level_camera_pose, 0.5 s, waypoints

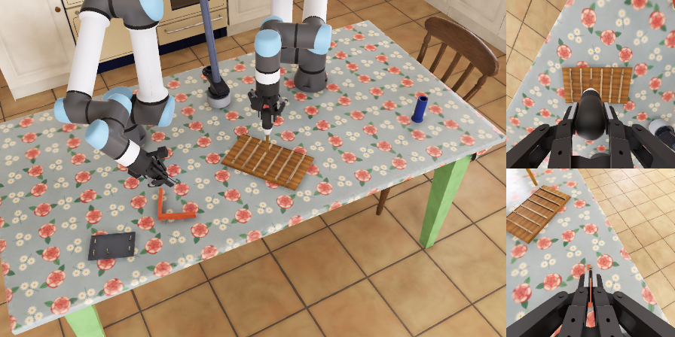R -286 1192 1055, 63 78 3, 5 -1 -100, 2. L 33 1097 1261, 0 100 -2, -89 1 45, 36. Camera 2151, -1 73 68, 100 1 0
R428798514563578503505499400002 L508774565500600498411501545036

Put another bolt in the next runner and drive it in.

R450798525568558545555499417000 L508774565500600498411501545026
